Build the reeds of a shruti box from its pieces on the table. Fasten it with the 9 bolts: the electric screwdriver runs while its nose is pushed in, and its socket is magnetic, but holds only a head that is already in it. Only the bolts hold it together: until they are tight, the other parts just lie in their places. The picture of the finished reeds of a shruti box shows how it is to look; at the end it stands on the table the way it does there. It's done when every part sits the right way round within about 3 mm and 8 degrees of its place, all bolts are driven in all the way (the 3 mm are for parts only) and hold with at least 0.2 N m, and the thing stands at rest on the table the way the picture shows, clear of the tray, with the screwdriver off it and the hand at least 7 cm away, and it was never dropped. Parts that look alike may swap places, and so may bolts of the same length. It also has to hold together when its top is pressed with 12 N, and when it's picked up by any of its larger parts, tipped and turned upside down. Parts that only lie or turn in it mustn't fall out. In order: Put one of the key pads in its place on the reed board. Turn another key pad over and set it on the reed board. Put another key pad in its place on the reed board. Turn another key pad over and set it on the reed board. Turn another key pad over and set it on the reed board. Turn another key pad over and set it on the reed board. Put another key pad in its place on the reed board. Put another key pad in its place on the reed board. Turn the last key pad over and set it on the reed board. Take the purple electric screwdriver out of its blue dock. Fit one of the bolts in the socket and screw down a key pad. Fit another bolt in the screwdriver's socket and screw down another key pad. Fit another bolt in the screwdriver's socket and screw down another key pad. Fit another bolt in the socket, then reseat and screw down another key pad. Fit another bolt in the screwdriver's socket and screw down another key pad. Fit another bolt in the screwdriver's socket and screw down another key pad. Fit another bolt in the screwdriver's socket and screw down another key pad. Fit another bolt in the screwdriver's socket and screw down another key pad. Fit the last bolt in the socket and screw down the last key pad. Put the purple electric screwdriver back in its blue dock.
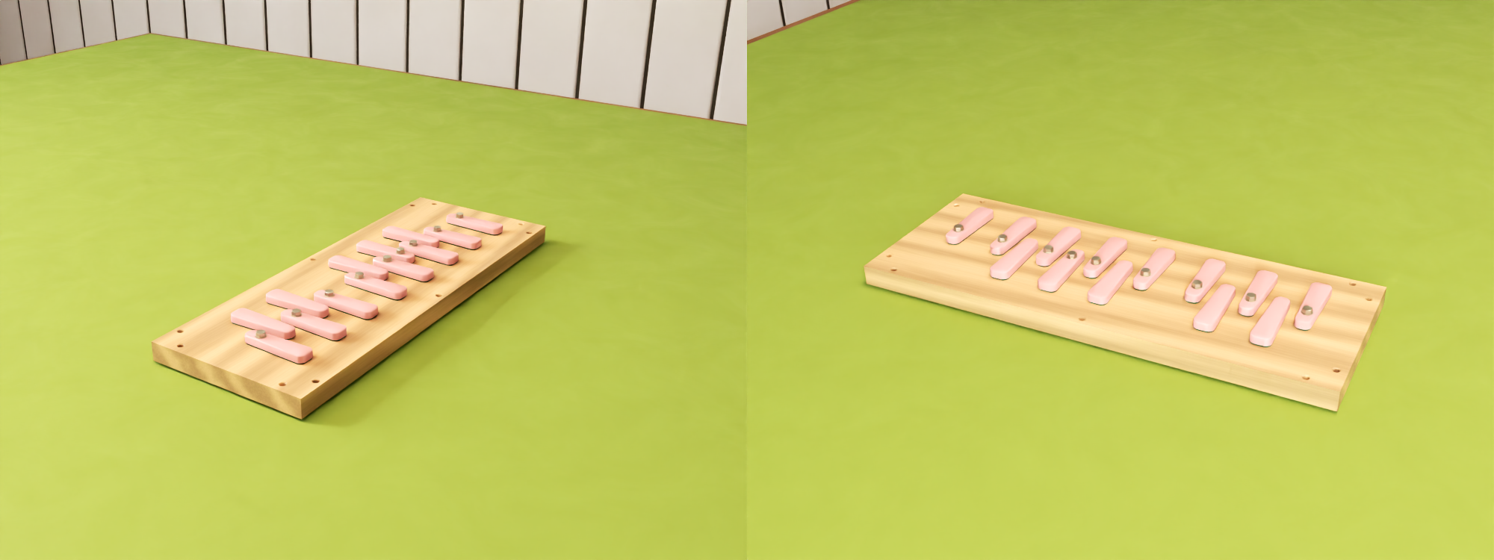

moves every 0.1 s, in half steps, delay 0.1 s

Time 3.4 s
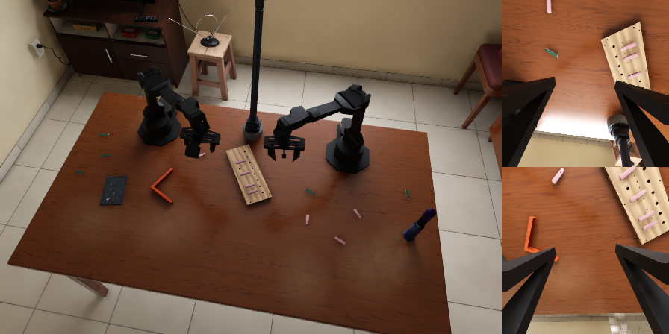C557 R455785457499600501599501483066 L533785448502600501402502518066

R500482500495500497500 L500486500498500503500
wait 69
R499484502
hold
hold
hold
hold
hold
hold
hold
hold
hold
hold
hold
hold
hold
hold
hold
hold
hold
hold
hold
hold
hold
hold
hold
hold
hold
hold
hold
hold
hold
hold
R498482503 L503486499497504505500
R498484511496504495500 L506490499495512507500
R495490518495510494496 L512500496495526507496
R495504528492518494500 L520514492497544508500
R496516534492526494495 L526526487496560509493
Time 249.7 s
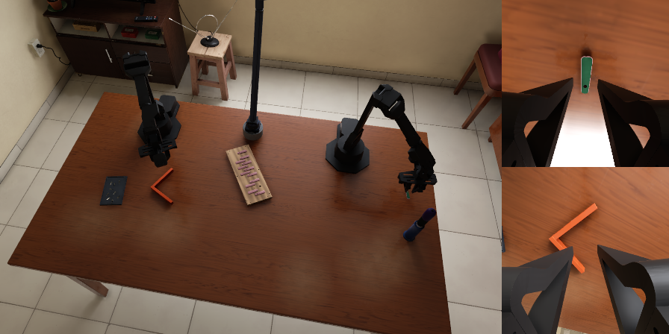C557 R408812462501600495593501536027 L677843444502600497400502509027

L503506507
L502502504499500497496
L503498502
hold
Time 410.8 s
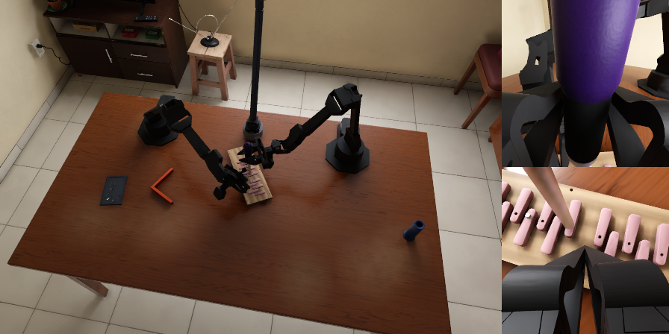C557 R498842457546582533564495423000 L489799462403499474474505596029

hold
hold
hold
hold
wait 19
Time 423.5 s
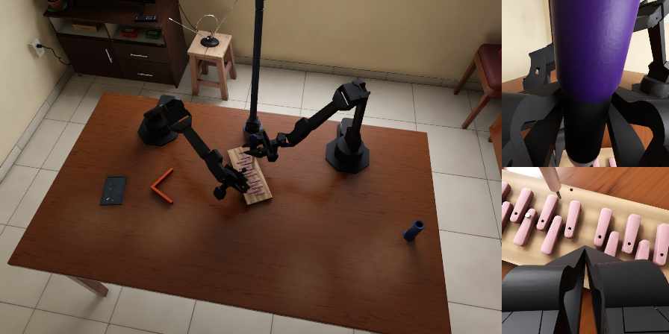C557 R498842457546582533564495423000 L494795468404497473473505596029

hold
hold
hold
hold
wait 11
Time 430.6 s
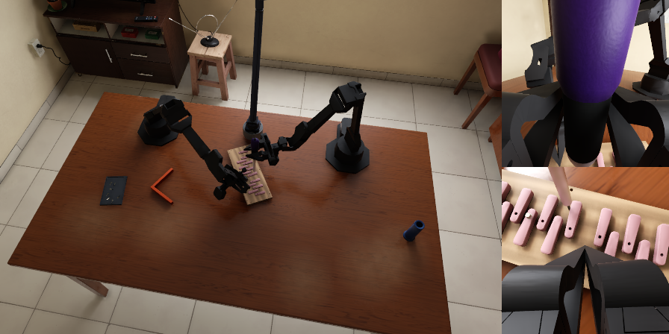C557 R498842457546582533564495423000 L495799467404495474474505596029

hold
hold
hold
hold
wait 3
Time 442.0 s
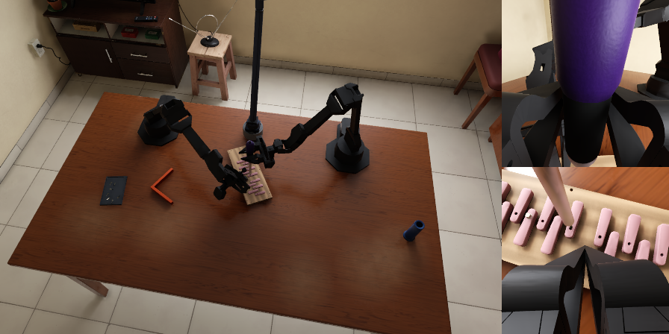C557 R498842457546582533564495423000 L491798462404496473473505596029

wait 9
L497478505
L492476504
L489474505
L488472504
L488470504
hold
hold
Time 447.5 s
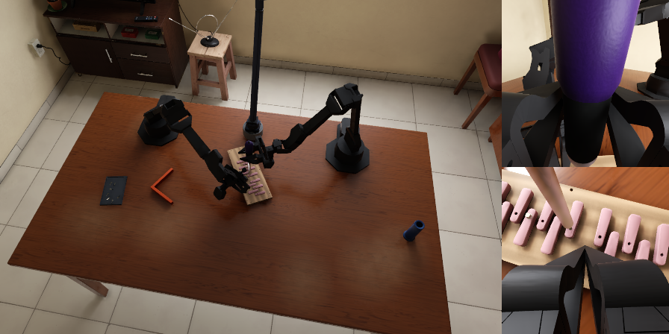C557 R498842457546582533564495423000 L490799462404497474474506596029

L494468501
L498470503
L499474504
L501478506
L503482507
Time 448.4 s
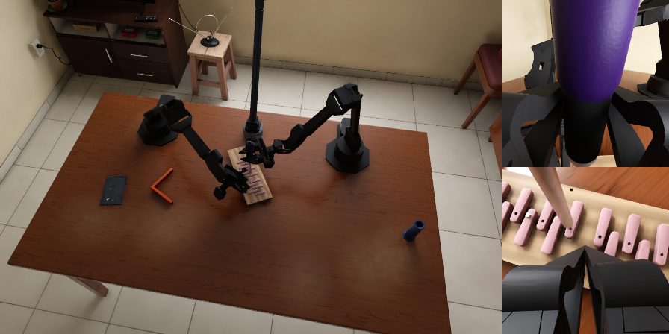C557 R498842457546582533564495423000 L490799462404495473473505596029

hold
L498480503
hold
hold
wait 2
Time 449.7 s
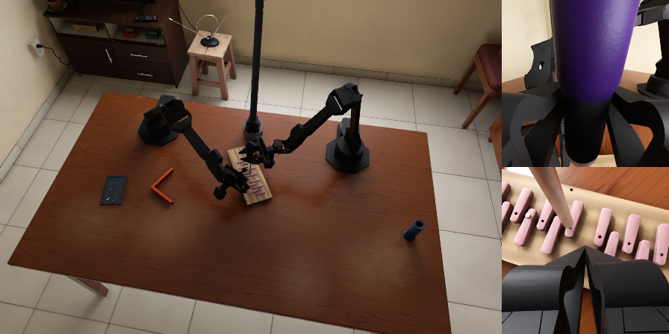C557 R498842457546582533564495423000 L490799462404496473473505596029

L501486506
L501488506
L499488504
L499488504
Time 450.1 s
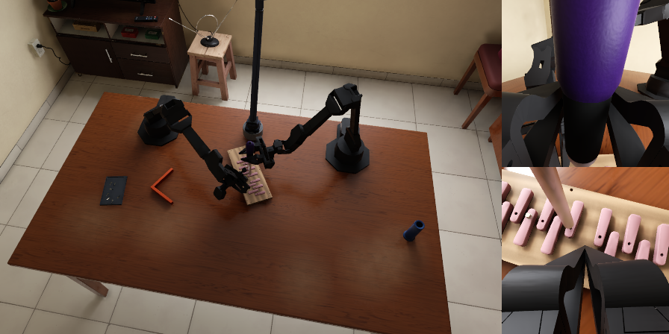C557 R498842457546582533564495423000 L491800463404495473473505596029

L499488504
hold
hold
hold
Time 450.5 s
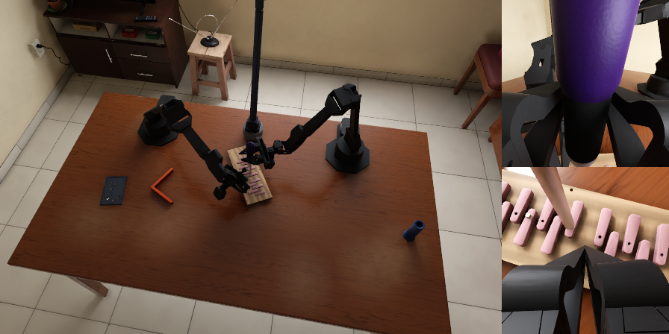C557 R498842457546582533564495423000 L491800463404495473473505596029

hold
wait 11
L495484504
L493482503
L491480503
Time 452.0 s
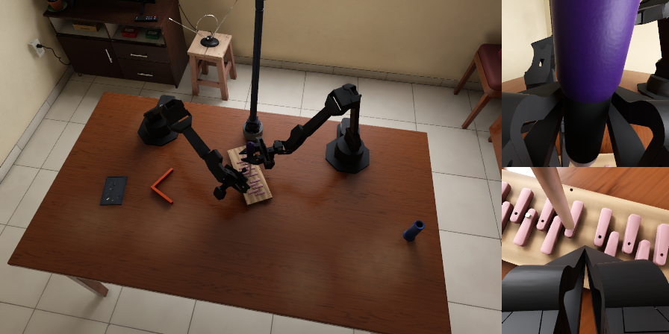C557 R498842457546582533564495423000 L491800463404495473473505596029

L489478502
L489478502
hold
hold
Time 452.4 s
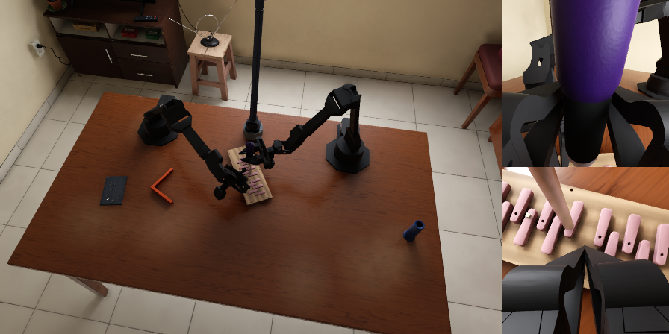C557 R498842457546582533564495423000 L490800463404496473473505596029

L492476502
hold
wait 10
L493478503
R506494502 L493484503499502504500
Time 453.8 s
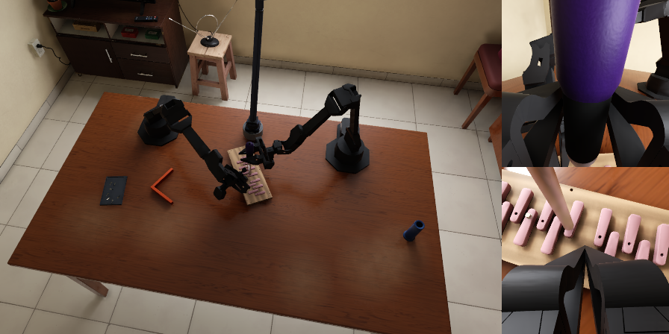C557 R498842457546582533564495423000 L490800463404496473473505596029

R503496502 L495492504499502502500
R503498502497498501500 L497504505500500500500
R503500502 L499516504502500497500
R502502504 L499524504502500494500
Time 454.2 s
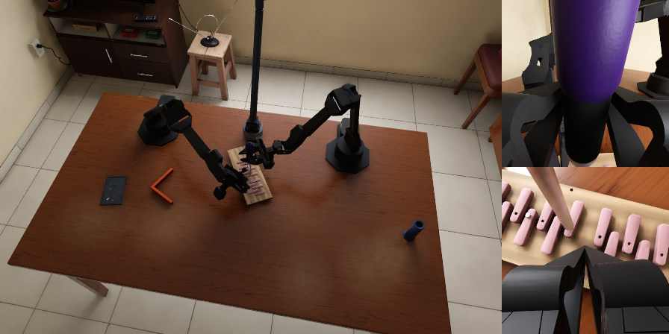C557 R498842457546582533564495423000 L490801463404496473473505596029

L501526506
L501526506
hold
hold
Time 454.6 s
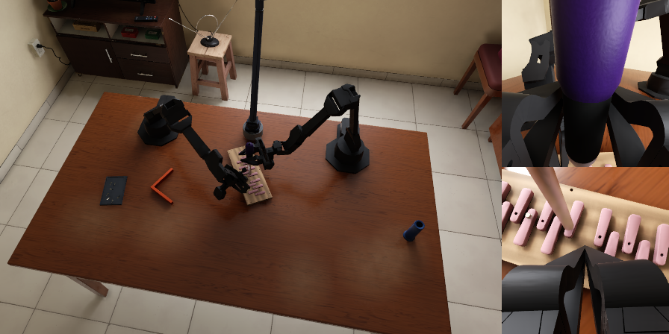C557 R498842457546582533564495423000 L490802463404496473473505596029

hold
hold
hold
L502524504
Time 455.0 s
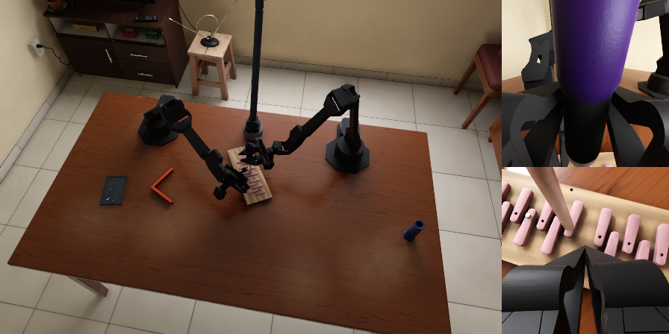C557 R498842457546582533564495423000 L490802463404496473473505596029

hold
hold
hold
L502524504
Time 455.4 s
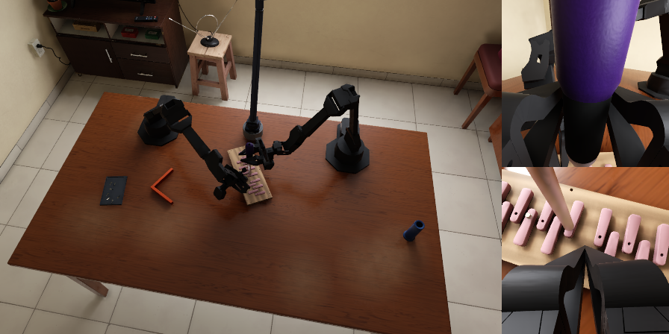C557 R498842457546582533564495423000 L490802463404496473473505596029

hold
hold
hold
hold
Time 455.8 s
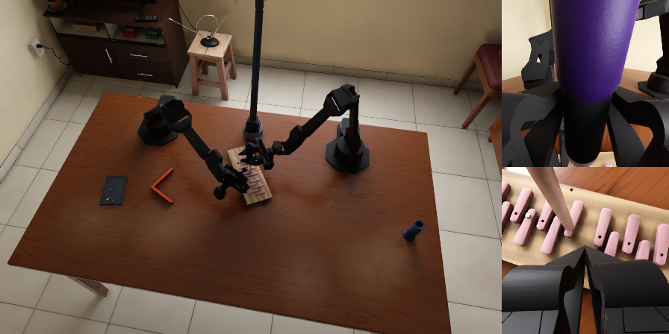C557 R498842457546582533564495423000 L490802463404496473473505596029

hold
L502524504
hold
hold
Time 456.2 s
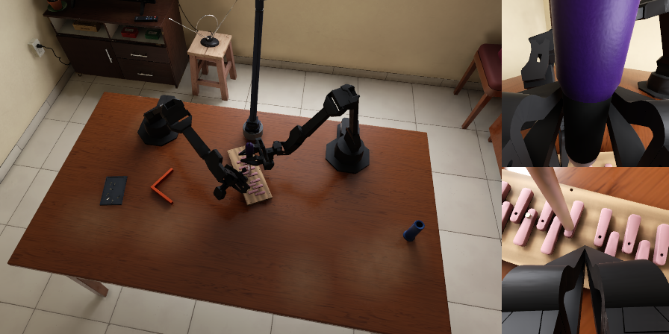C557 R498842457546582533564495423000 L490802463404496473473505596029

hold
hold
L501524506
hold
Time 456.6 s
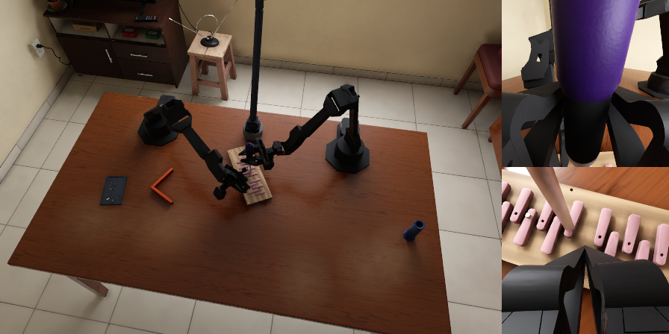C557 R498842457546582533564495423000 L490802463404496473473505596029

hold
hold
hold
hold
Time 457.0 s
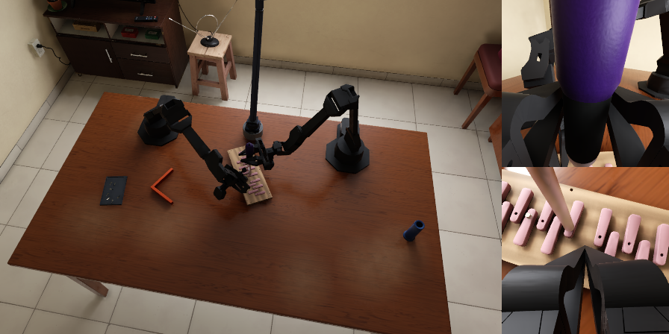C557 R498842457546582533564495423000 L490802463404496473473505596029

L501524506
hold
hold
hold
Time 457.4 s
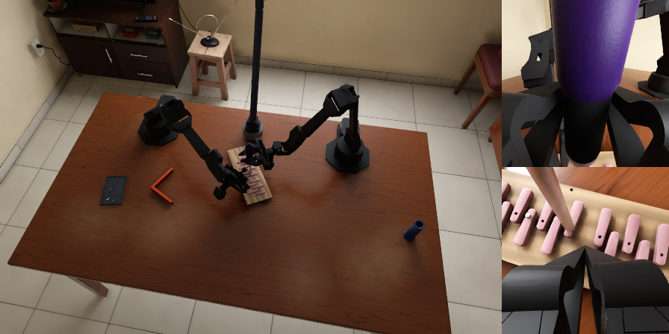C557 R498842457546582533564495423000 L490803463404496473473505596029

hold
hold
hold
L502524504
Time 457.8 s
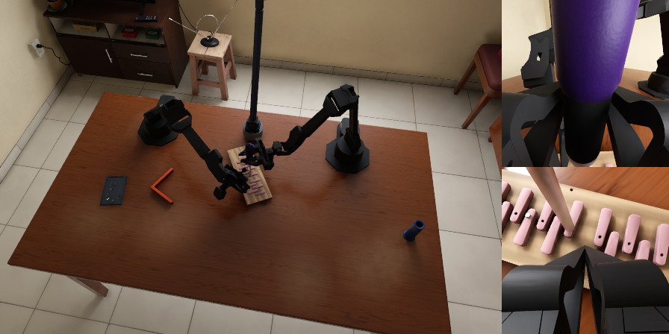C557 R498842457546582533564495423000 L490803463404496473473505596029

hold
hold
hold
hold
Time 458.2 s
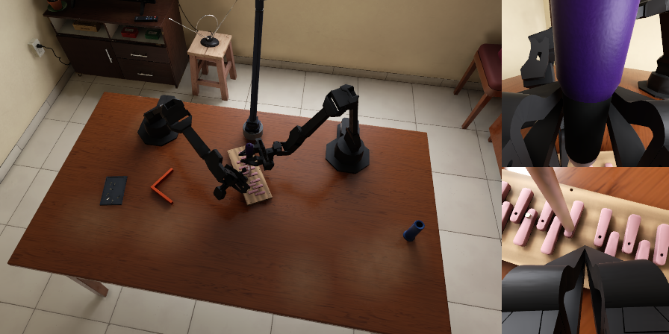C557 R498842457546582533564495423000 L490803463404496473473505596029

hold
L503522507
hold
hold
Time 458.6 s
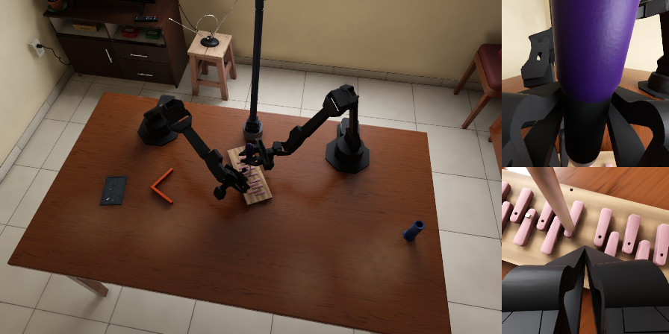C557 R498842457546582533564495423000 L490803463404496473473505596029

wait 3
L500492507500502500500
L495450507496502509500
L495426507496502512500
L496418502498500513500
L499402502
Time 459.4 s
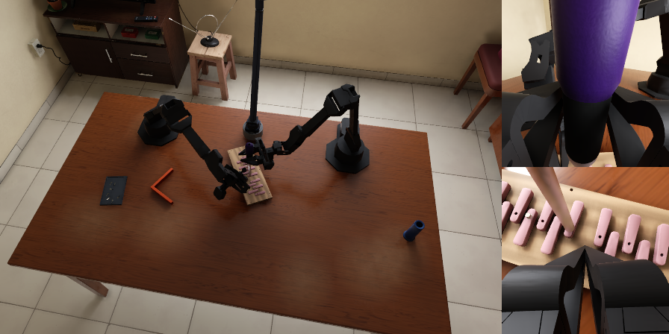C557 R498842457546582533564495423000 L490802463404497473473506596029

L500386500499502516500
L500392500
L501402498
L501414496
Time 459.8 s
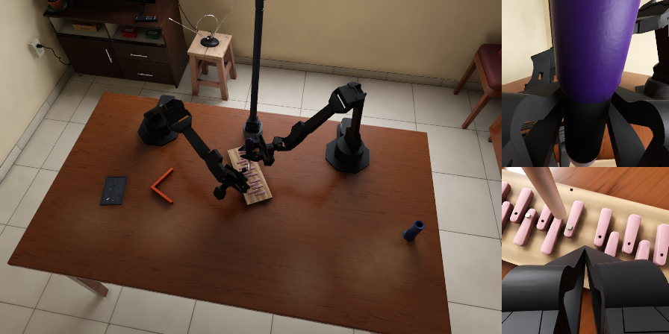C557 R498842457546582533564495423000 L490793463403496474474505596029

L502424494
L500432493
hold
hold
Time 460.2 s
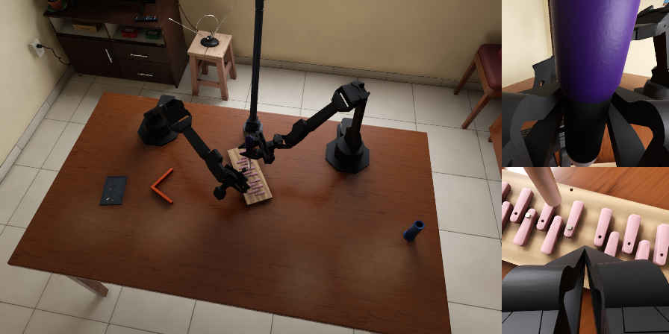C557 R498842457546582533564495423000 L490790463403496474474505597029

L501442496
hold
hold
hold
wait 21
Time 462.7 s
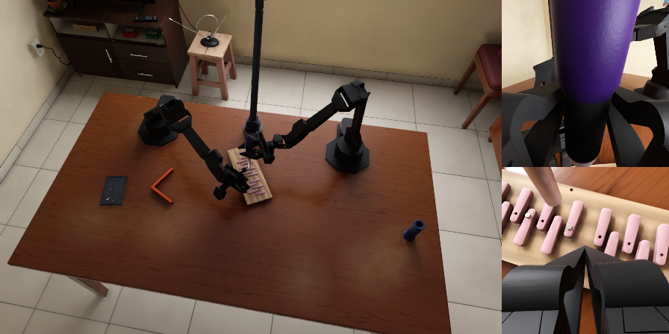C557 R498842457546582533564495423000 L490790463403496474474505596029

hold
hold
hold
hold
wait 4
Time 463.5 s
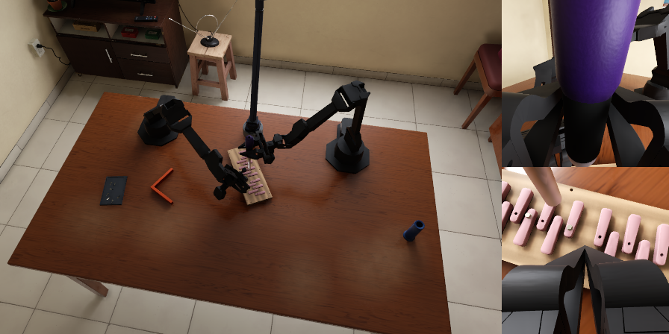C557 R498842457546582533564495423000 L490790463403496474474505596029

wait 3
R500492500
R499460487495500497500
R493428475490500493500
R480402462485496490500
R460386446475490487500
R428402424464480485500
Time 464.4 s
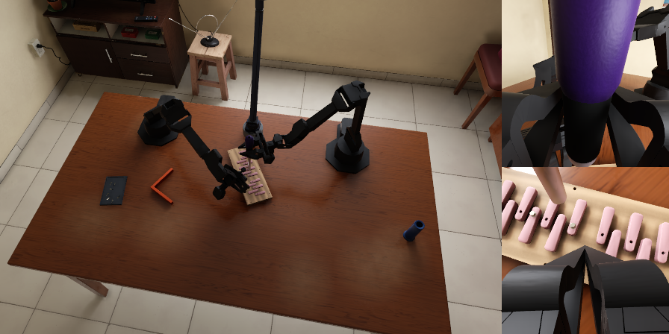C557 R496839456545583533565494424000 L490790463403496474474505596029

R401432410456472487514
R379456404454466490506
R366468405451464493500
R363470413450462495500
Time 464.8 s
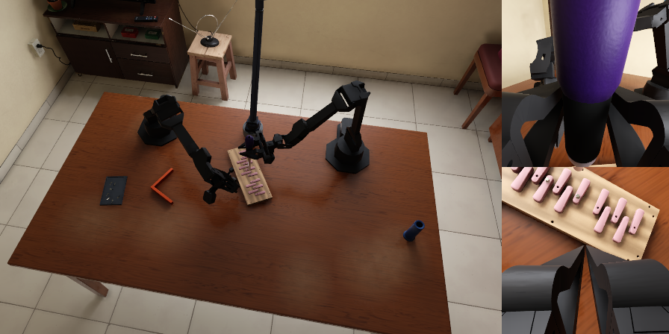C557 R481834444545586524577477440002 L490790463403496474474505596029

R362468422452460496505
R359466430452458499500
R354464436453456502500
R350464443456456504500
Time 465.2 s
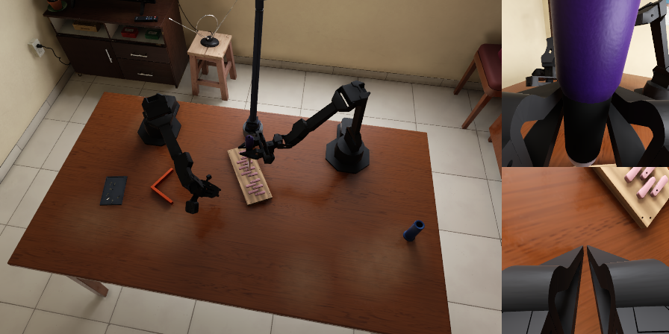C557 R459834432541590514588465468004 L490790463403496474474505596029

R347466451457454507504
R347470458460454509500
R348472466462452510500
R348472473462450513500
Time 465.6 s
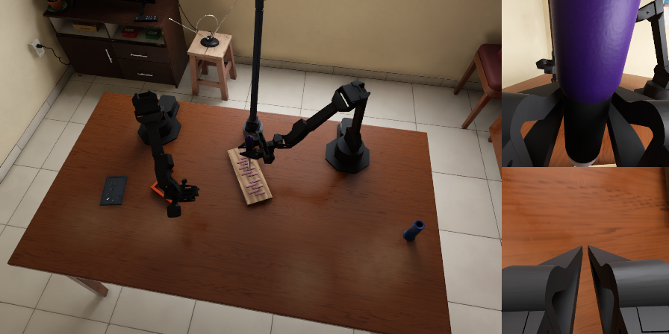C557 R435834426534594506594466501006 L490790463403496474474505596029

R347472479464450514500
R344472490465448515500
R342472500469448517503
R342472508472446520500
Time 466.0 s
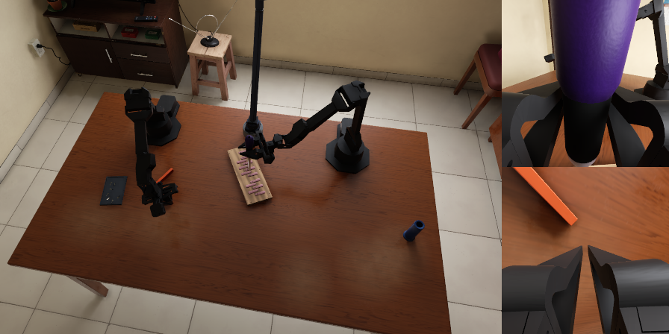C557 R411834424527596500591475534006 L490790463403496474474505596029

R342474515474444521500
R343474523476444520500
R343474530478442521500
R346474540482442522500
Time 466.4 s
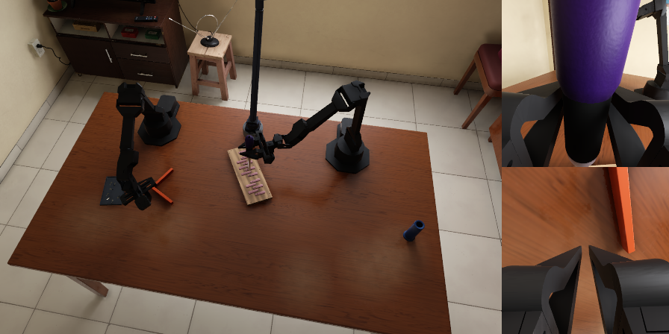C557 R387835427517598496575489565008 L490790463403496474474505596029

R350474549486440524503
R355474558489440524500
R360474566491438523503
R365474572494438523500
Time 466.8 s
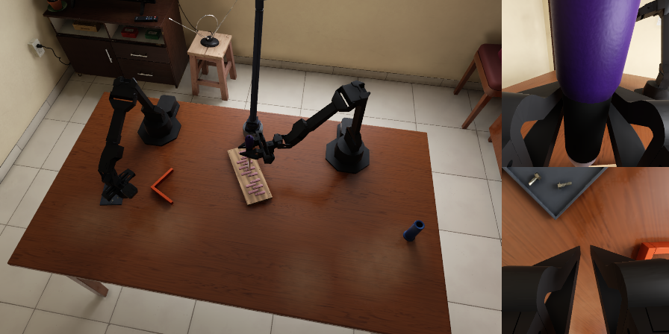C557 R364834435507600496548500588011 L490790463403496474474505596029

R380486573498442520500
R409516561500456514500
R441542544500472510500
R467548523500484507500
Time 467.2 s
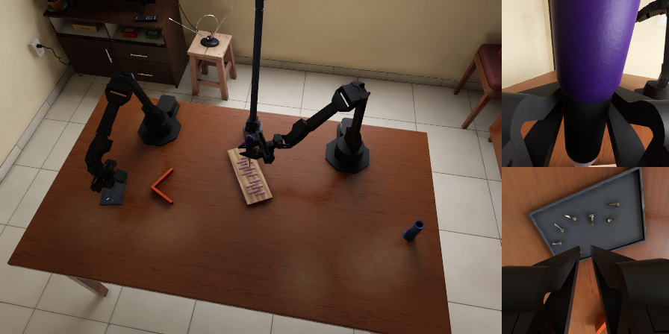C557 R346836447500600498519502598011 L490790463403496474474505596029

R485544511
R492530504
R495516504
hold
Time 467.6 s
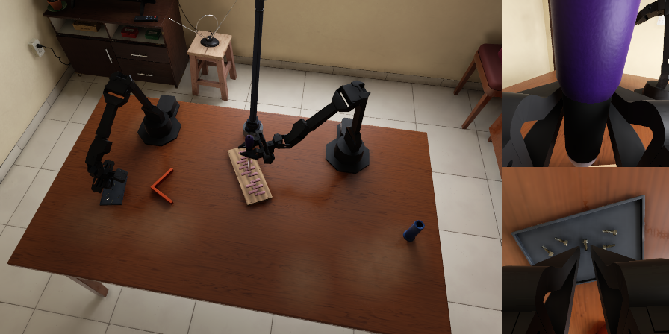C557 R344843449498600498514502599011 L490790463403496474474505596029

hold
hold
hold
R496496499
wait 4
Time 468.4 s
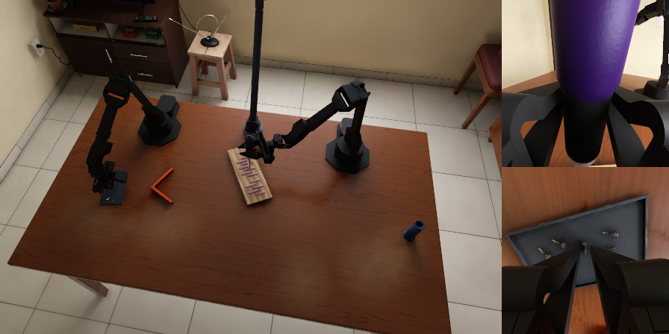C557 R344844449498600498514502599011 L490790463403495474474505596029

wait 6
R497500498
R499504497
R502506497
R506506499
R507506497
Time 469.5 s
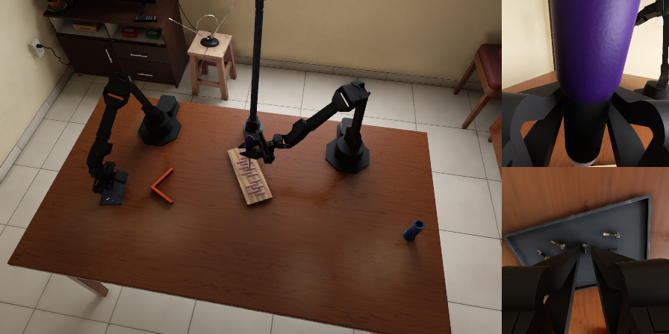C557 R344845449498600498514502599011 L490790463403495474474505596029

R505506496
R506504495
R505504496
hold
hold
R505504496
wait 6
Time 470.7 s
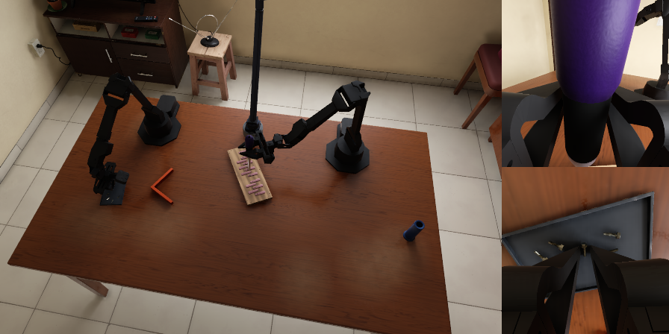C557 R344846449497600498514502599011 L490789463403495474474505596029

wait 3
R505504496498500499497
hold
R505504496498500499497
R504504498500500500497
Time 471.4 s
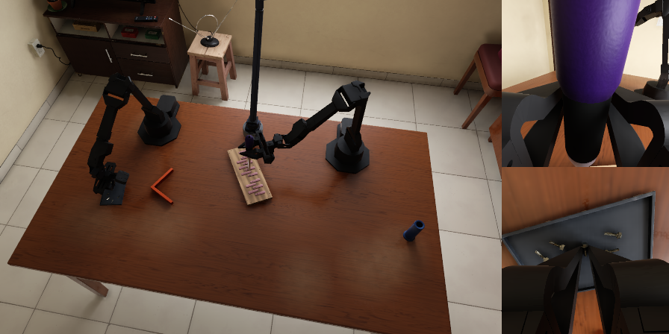C557 R344846449497600498515503599005 L490789463403495474474505596029

hold
R504504498
hold
R504504498500500500497
hold
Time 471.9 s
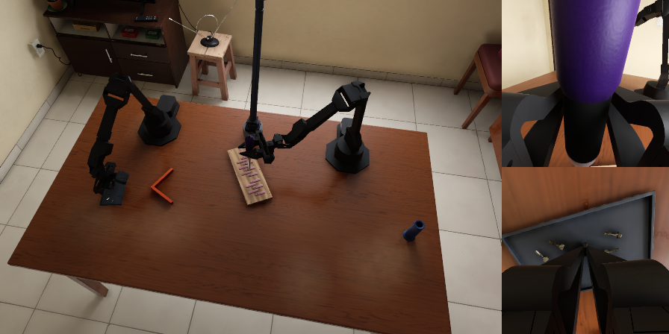C557 R344846449498600498515503599002 L490789463403495474474505596029

hold
R504504498500498500504
hold
hold
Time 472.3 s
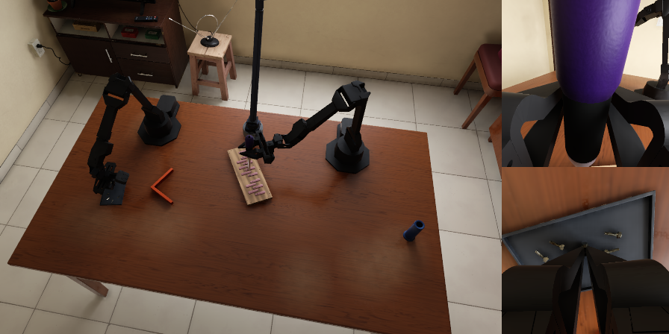C557 R344846449497600498515503599002 L490789463403495474474505596029

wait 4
R504498498 L499452497
R501474491496500502500 L488456492
R500444486493502503500 L475458487496498517500
R511414481491512499500 L453452477494498523500
R525392471489524495500 L435446467491496530500
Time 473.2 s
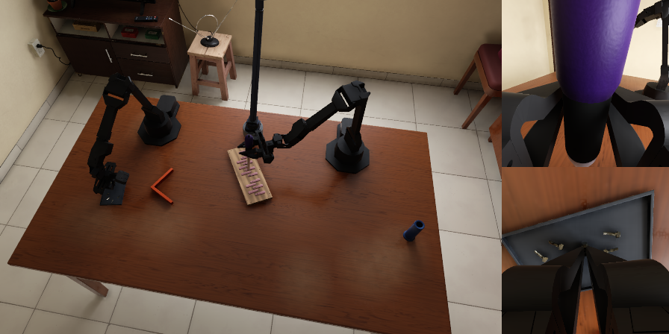C557 R345845450498600499516501599002 L488788462404493474474504596029

R553416461492546487500 L423436460488496538500
R582454455496564481500 L418430453488494543500
R600478450500576476500 L420432450488494545500
R608488448504580473500 L426434452487494547500
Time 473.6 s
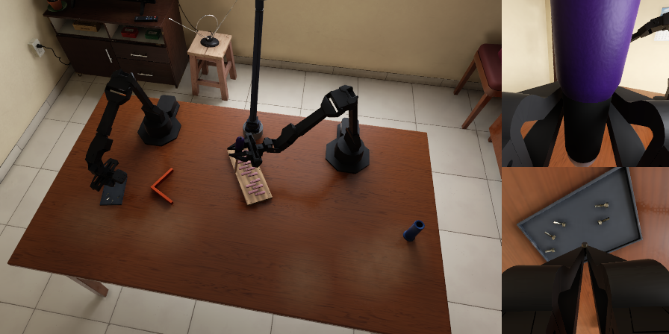C557 R353836446505600498543500590002 L476785457406478473472504596029

R609492451508580471500 L434440452485494546500
R609490454512580472500 L441446455485494546500
R610486457515580471500 L450452456485494546500
R610484459519580472500 L460458460487496544500
